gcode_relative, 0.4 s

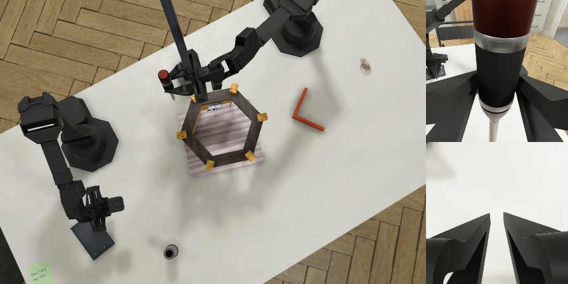R 321 -495 78, 2 24 -97, -95 31 5, 12. L 143 -124 390, -27 -90 -34, -96 30 -2, 30. Camera 515 -192 1414, -16 10 -98, 50 87 0

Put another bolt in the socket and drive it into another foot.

T1 G91 G1 X-3.5 Y-72.5 Z-22.3 A-11.0 B-0.2 C26.1 S11.3
T2 G91 G1 X3.2 Y59.1 Z-19.1 A-1.3 B0.6 C-7.9 S25.3
